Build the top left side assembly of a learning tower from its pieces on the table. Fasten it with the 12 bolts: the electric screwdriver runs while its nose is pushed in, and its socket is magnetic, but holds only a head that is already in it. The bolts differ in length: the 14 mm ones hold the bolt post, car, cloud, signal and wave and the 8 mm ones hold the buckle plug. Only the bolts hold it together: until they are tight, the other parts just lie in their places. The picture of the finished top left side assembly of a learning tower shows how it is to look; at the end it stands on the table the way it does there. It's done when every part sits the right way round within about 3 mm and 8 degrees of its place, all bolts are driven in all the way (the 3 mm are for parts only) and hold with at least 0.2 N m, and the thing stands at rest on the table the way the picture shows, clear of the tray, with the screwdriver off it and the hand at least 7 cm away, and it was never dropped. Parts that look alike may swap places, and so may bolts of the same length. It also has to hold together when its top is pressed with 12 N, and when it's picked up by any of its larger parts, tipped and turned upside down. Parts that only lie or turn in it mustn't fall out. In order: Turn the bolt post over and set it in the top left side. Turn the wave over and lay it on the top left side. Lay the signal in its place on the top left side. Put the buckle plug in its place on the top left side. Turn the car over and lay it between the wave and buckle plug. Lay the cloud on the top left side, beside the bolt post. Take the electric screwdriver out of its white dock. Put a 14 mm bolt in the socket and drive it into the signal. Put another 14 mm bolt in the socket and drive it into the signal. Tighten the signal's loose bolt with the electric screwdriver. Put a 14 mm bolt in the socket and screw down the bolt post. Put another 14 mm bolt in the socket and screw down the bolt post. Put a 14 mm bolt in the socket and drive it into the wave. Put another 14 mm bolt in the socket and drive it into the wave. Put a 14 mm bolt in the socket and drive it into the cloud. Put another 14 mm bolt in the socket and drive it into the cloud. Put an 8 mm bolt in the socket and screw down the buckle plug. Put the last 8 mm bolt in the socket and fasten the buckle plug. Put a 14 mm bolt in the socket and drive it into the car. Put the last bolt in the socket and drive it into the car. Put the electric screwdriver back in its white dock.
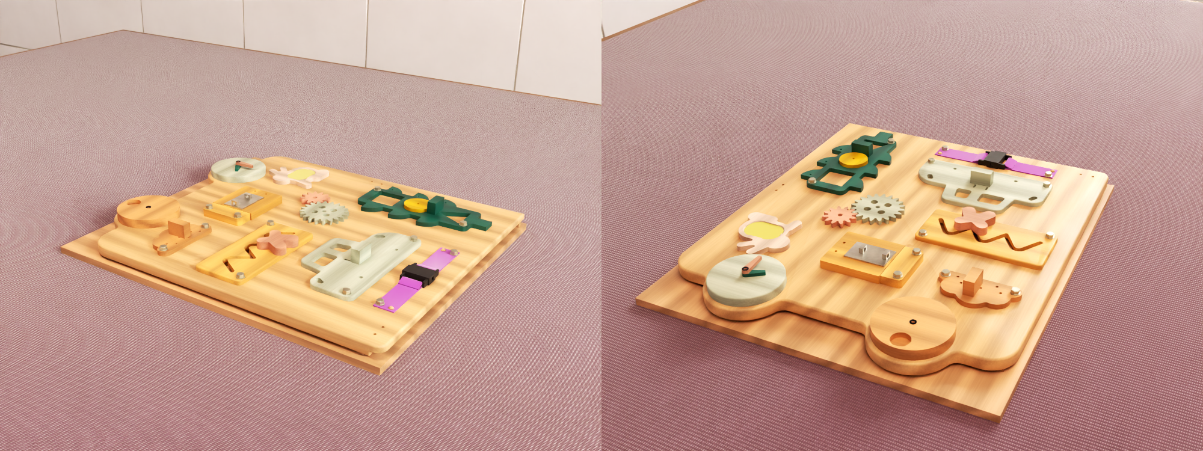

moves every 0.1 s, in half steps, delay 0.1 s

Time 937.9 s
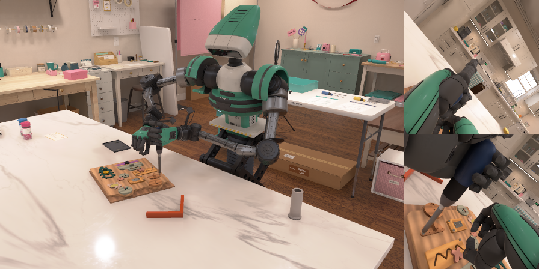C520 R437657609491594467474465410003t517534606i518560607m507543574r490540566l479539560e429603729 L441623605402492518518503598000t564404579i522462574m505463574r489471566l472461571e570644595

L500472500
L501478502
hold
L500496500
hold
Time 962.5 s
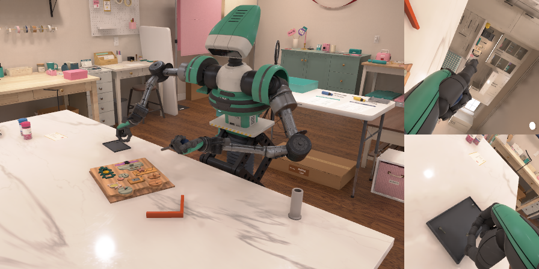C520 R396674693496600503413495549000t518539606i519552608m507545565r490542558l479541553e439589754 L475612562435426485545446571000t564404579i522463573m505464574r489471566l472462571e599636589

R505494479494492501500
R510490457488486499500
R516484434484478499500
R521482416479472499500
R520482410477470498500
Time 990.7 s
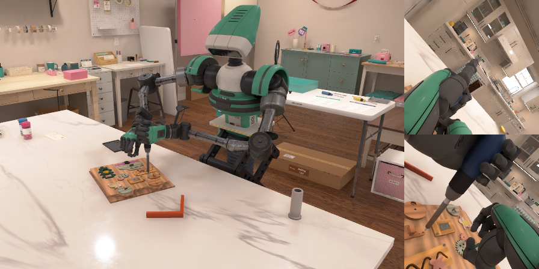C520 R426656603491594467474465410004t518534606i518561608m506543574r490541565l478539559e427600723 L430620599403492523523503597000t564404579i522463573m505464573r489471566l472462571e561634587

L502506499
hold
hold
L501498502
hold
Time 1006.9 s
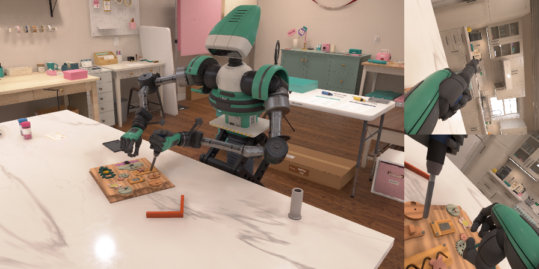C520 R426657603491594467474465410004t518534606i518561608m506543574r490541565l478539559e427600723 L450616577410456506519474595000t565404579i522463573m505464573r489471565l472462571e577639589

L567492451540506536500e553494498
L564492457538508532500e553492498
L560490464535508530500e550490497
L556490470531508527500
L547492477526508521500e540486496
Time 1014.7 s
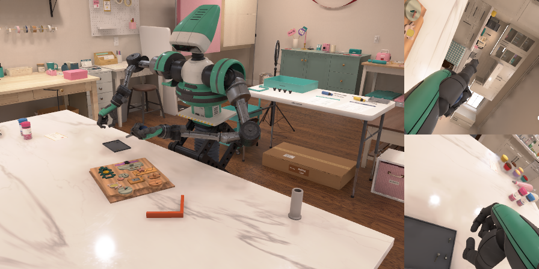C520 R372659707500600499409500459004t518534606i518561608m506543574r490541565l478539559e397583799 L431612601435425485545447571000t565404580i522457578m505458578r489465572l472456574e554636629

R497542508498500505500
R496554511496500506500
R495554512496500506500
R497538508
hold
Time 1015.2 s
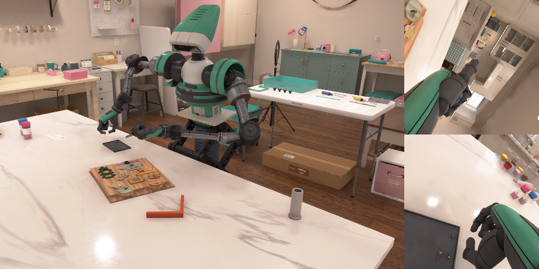C520 R371669708496600498409496459004t518533606i518561608m506543574r490541565l478539559e396585798 L431612601435425485545447571000t565404580i522457578m505458578r489465572l472456574e554636629

hold
hold
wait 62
R502502499t500502500i500497500
R502508495t500503499i500496498
R502516490t501508496i501492496m500500497r500500498l501501498
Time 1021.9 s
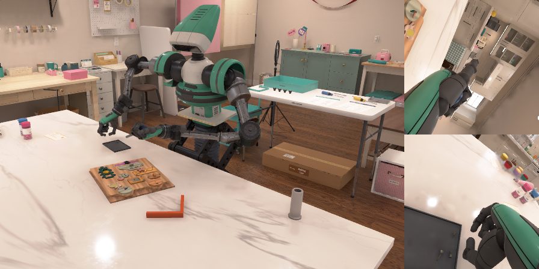C520 R371671709496600497409495459003t518534606i518560608m506543574r490541565l478539559e396586797 L431612601435425485545447571000t565404580i522457578m505458578r489465572l472456574e554636629

R502524490t502514493i503488493r500500497
R502530490t502518489i503484490m500500497r500500497l501500497
R503526492t502516491i501486491m500500497r500500497l500500498
R504520494i500487492m500500497r500500497l500500498
R504512494t503516490i502485490m500500497r500500497l500500498
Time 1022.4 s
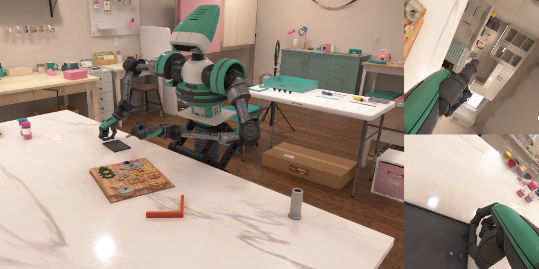C520 R371678706496600497409495459000t518543603i521552605m506544570r490541562l479539556e393590793 L431612601435425485545446571000t565404580i522457578m505458578r489465572l472456574e554636629

R505508491t504517489i503484489m500500497r500501497l501501498
R505504488i504483489m500500497r500501497l500501498
R505502488t504518488m500500497r500501497l500501498
R505500488i504483488m500500497l500500498
R505496488l500500499
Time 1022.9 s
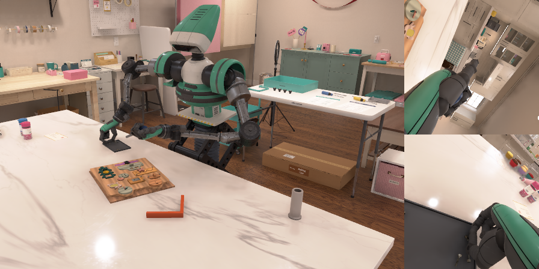C520 R372680703496600497409495459000t517543605i519552606m506544565r490542558l479541553e392593791 L431612601435425485545447571000t565404580i522457578m505458578r489465572l472456574e554636629

R504488494t503513492i502488492m500500502r500500502l500500501
R503478496t502502498i501498498m500500505r500499504l501499505
R502468499t501493501i499506501m500500509r500499507l500499504
R502464499t501495501i499505501m500500508
R501472497t500492502i498507501r500500504l500500502
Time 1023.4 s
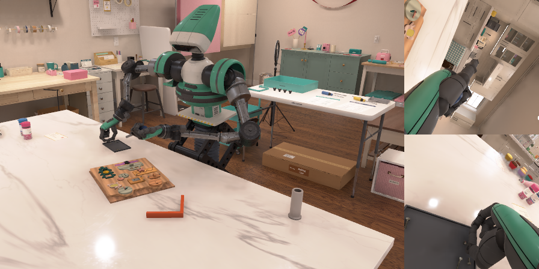C520 R373675702496600497409495459000t518540605i519555607m506543571r490540562l479540556e392591791 L431612601435425485545447571000t565404580i522457578m505458578r489465572l472456574e554636629

R501480497t500495501
Rr500500502l500500502
Rl500500502
hold
hold
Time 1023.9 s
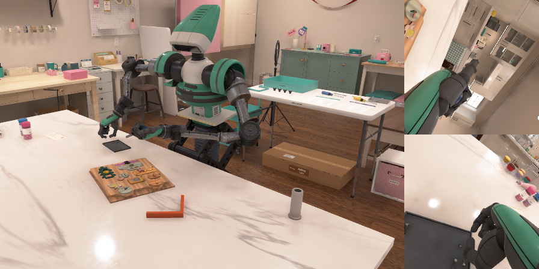C520 R373672701496600497409495459003t518534606i518560608m506543574r490540566l478540559e392591792 L431612601435425485545447571000t565404580i522457578m505458578r489465572l472456574e554636629

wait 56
R502504504495502498500
R504508507490502494500
R505516511485504487500
R506522513481506485500
R505524511482506487500
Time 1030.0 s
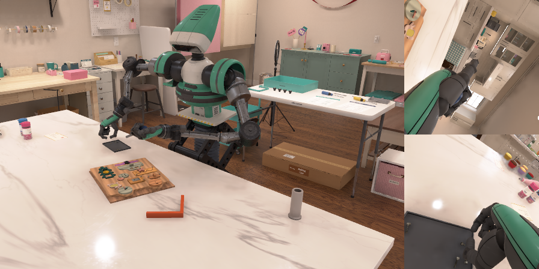C520 R374674702501600491408497461003t518534606i518560608m506543574r490540566l478540559e394589794 L431612601435425485545447571000t565404580i522457578m505458578r489465572l472456574e554636629

R504522509487504491500
R504518504
R501514502497500499500
R500508500
R502506499
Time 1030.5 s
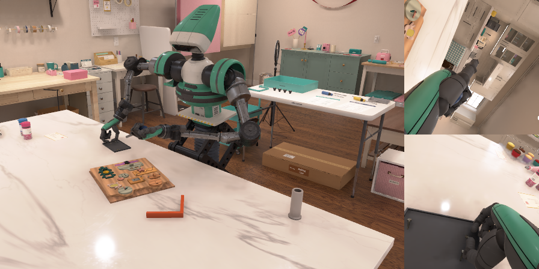C520 R375679704507598481407500464003t518534606i518560608m506543574r490540566l478540559e395588796 L431612601435425485545447571000t565404580i522457578m505458578r489465572l472456574e554636629

hold
hold
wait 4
R500502500
R500504500
R501504502t500501500i500499500
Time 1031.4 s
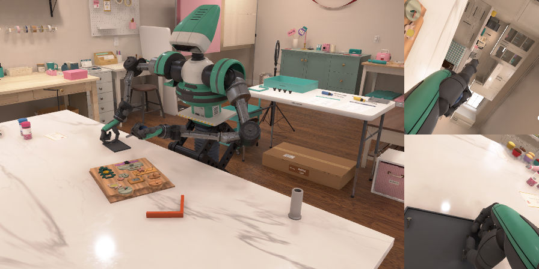C520 R375680703507598481407500464003t518534606i518560608m506543574r490540566l478540559e394589795 L431612601435425485545447571000t565404580i522457578m505458578r489465572l472456574e554636629

Rt500505500i501495500
hold
R500502500i501495500
Ri500495500
R500504500i500496500
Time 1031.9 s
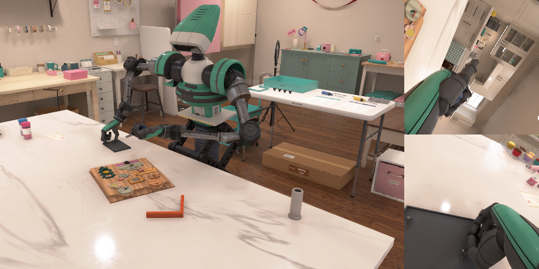C520 R375681703507598481407500464000t518539606i519554608m506543574r490540566l478540559e394589795 L431612601435425485545447571000t565404580i522457578m505458578r489465572l472456574e554636629

Rt500501500i500497500
R501504502t500503500
Rt500500499
Rt500502498i501497498m500500498r500500497l501500498
Rm500500497
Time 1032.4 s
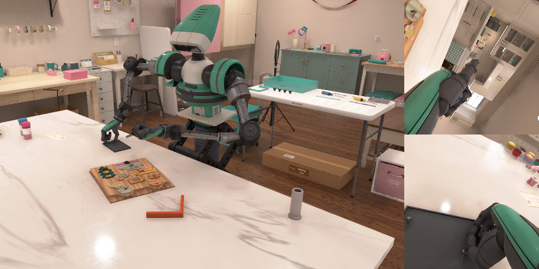C520 R375681703507598481407500464000t518539606i519552608m506543573r490540565l479540559e394589795 L431612601435425485545447571000t565404580i522457578m505458578r489465572l472456574e554636629

Rt500503499i500497499m500500497r500500497l501500497
Ri500497499m500500497r500500497
Rm500500497r500500497l500500498
Rm500500497r500500497l500500498
Rm500500497l500500498
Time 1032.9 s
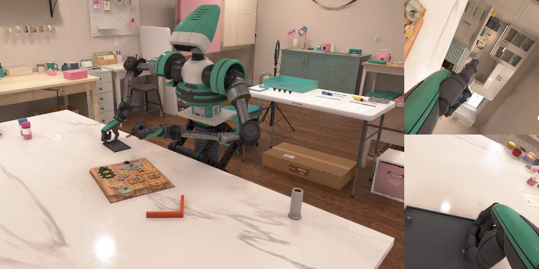C520 R375681703507598481407500464000t517539606i519552607m507544569r490540561l479540555e394589795 L431612601435425485545447571000t565404580i522457578m505458578r489465572l472456574e554636629

Rr500501498l500501498
Rm500501498
hold
Rr500501499
hold
hold
R501502502
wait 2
R501500502
R501498502
R500496500
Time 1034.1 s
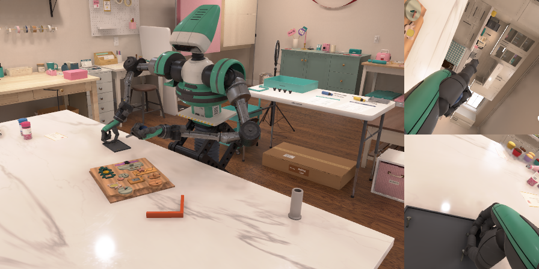C520 R375681703507598481407500464000t517539606i519552608m507545565r490542558l479541553e394589795 L431612601435425485545447571000t565404580i522457578m505458578r489465572l472456574e554636629

R500492500
R500484500
R500478500
R502474499
R500474500
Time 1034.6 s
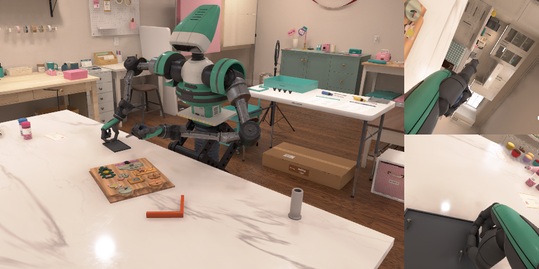C520 R375678703507598481407500464000t517539606i519552608m507545565r490542558l479541553e395588796 L431612601435425485545447571000t565404580i522457578m505458578r489465572l472456574e554636629

R500480500
R500486500
hold
hold
hold
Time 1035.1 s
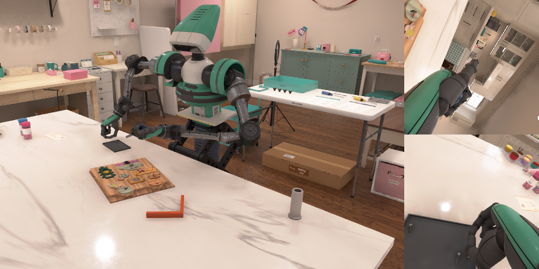C520 R375673703507598481407500464000t517539606i519552608m507545565r490542558l479541553e396586797 L431612601435425485545447571000t565404580i522457578m505458578r489465572l472456574e554636629

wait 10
Rt501503498
hold
hold
Rt501503499
hold
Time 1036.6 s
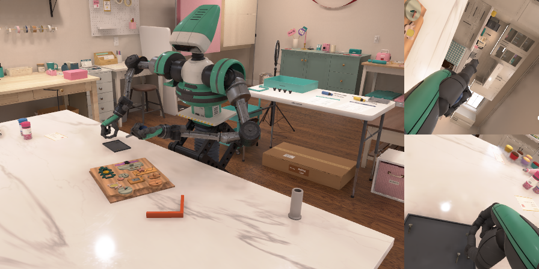C520 R375673703507598481407500464000t518539606i519552608m507545565r490542558l479541553e396586797 L431612601435425485545447571000t565404580i522457578m505458578r489465572l472456574e554636629

hold
hold
hold
hold
hold
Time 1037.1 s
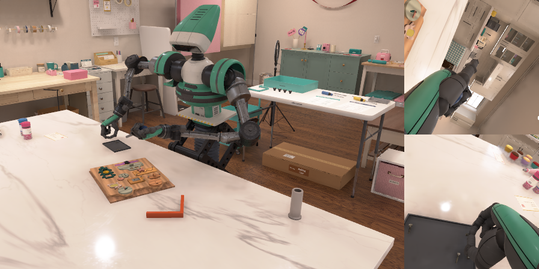C520 R375673703507598481407500464000t518539606i519552608m507545565r490542558l479541553e396586797 L431612601435425485545447571000t565404580i522457578m505458578r489465572l472456574e554636629

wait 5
R503498496499500498500
R508496485496498497500
R516492465491494495500
R525486443483488493500
R533484428479486490500
R538482419478486491500
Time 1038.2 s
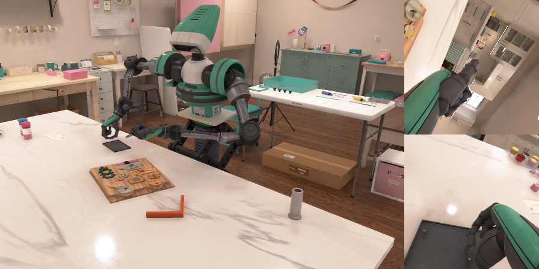C520 R379672696512596475409501459000t518539606i519552608m507545565r490542558l479541553e395588795 L431612601435425485545447571000t565404580i522457578m505458578r489465572l472456574e554636629

R540480413475484490500
R540480413474484488500
R538480414475484490500
R540480413475484490500
R541482415477484489500t500503498
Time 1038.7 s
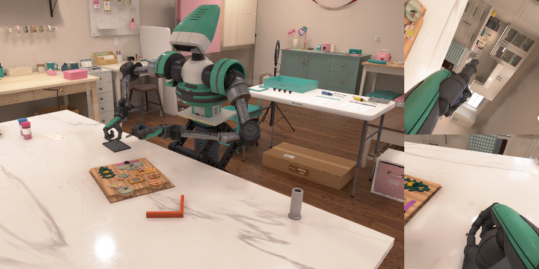C520 R391666670528585456416499445000t518539606i519552608m507545565r490542558l479541553e389598784 L431612601435425485545446571000t565404580i522457578m505458578r489465572l472456574e554636629

R538484419477484489500e485528452
R532484429478486491500
R522488449484492495500
R514494471492496497500
R505496488496498497500
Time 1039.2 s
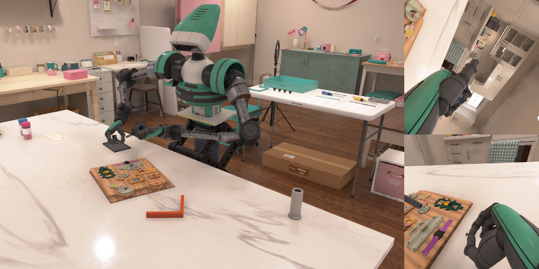C520 R400662652540575447423495436000t518539606i519552608m507545565r490542558l479541553e386604774 L431612601435425485545446571000t565404580i522457578m505458578r489465572l472456574e554635629

R501496497
hold
hold
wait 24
Li500500498m500499499r500499499
L495498513496498497500m500500498
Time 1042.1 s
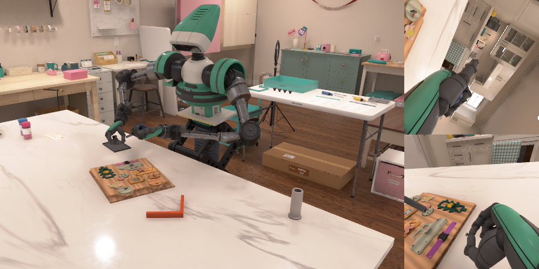C520 R401661650541573446423495436000t518539606i519552608m507545565r490542558l479541553e386605773 L431612601435425485545447571000t565404580i522457578m505458578r489465572l472456574e554635629

L489498532489494496500i500500497m500500497r500499498l500500498
L477502561481490494500
L465506582474486488500i500501495m500500495r500500495
L462510581477486489500l500501498
L468514565483490493500m500500495e458526523
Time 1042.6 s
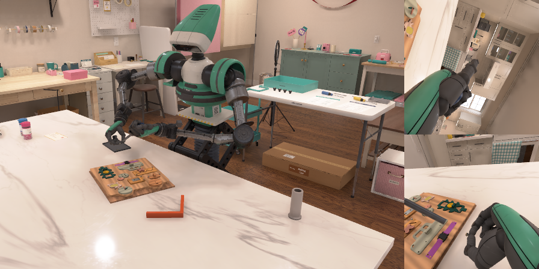C520 R401661650541573446423495436000t518539606i519552608m507545565r490542558l479541553e386605773 L424613616431428491535456582000t565404580i522458577m505458577r489465572l472456574e548641633

L478514542491496495500i500500495m500500495r500500496
L487508520r500500496l500501498
L495504507i500500495m500500495r500500496
Lr500500495
Li500500495m500500495l500500498
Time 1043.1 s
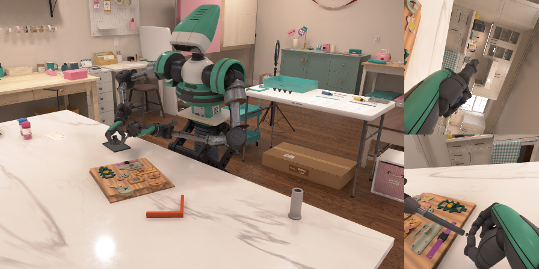C520 R401661650541573446423495436000t518539606i519552608m507545565r490542558l479541553e386605773 L420616623429429493532460586000t565404580i521459576m505460576r489467570l472458573e541645637

hold
Lm500500495l500500498
Li500500495r500499495
Lm500500495
Ll500500498
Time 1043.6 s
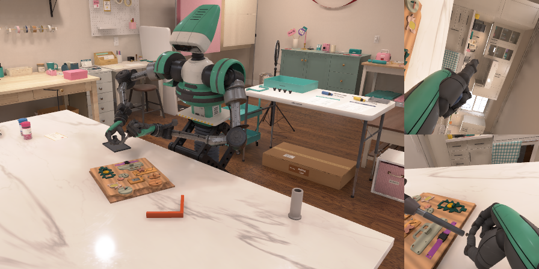C520 R401661650541573446423495436000t518539606i519552608m507545565r490542558l479541553e386605773 L420616623429429493532460586000t565404580i521460575m505461576r489467569l472458573e541645637

Lm500500494r500499495
hold
Li500500495l500500498
Lr500499495
hold
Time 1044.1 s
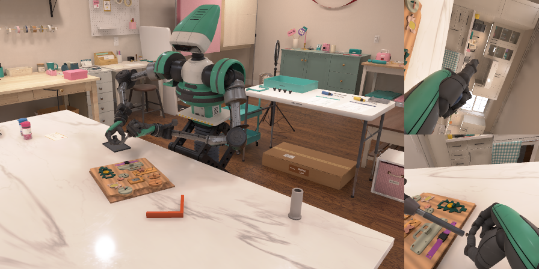C520 R401661650541573446423495436000t518539606i519552608m507545565r490542558l479541553e386605773 L420616623429429493532460586000t565404580i521460575m505461575r489468569l472459572e541645637

Ll500500498
Lr500499495
hold
Ll500500498
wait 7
R504498498
R505498497
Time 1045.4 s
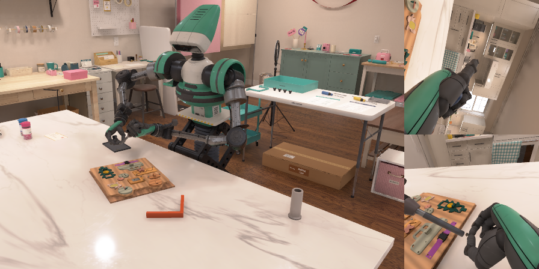C520 R401661650541573446423495436000t518539606i519552608m507545565r490542558l479541553e386605773 L420616623429429493532460586000t565404580i521461575m505462575r489468568l472459572e541645637

R505498497
R504498498
hold
R502496499
R504496498
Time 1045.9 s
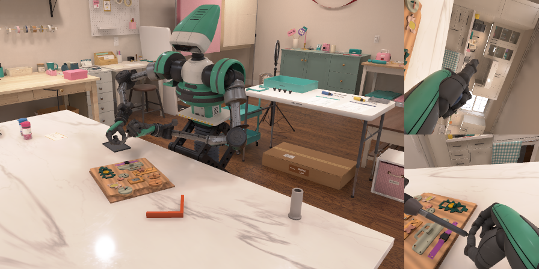C520 R402661650541573446423495436000t518539606i519552608m507545565r490542558l479541553e386605773 L420616623429429493532460586000t565404580i521461575m505462575r489468568l472459572e541645637

hold
hold
hold
hold
R500498500
R500496500
